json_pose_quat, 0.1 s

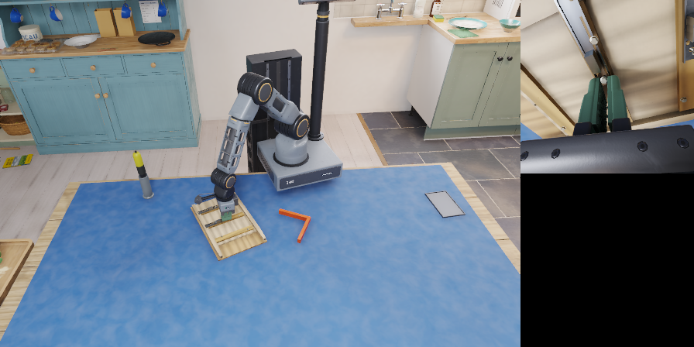R 256 -345 41, -1 -3 -100, -100 1 1, 6. Base. Camera 1339 -518 1085, -76 22 -61, 30 95 -3
{"arm": {"position": [0.256, -0.345, 0.041], "rotation": [0.013, 0.702, -0.712, 0.006], "gripper": 0.006}, "base": [0.000, 0.000, 0.000]}

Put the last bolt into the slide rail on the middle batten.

{"arm": {"position": [0.256, -0.348, 0.041], "rotation": [-0.045, 0.701, -0.710, -0.050], "gripper": 0.000}}
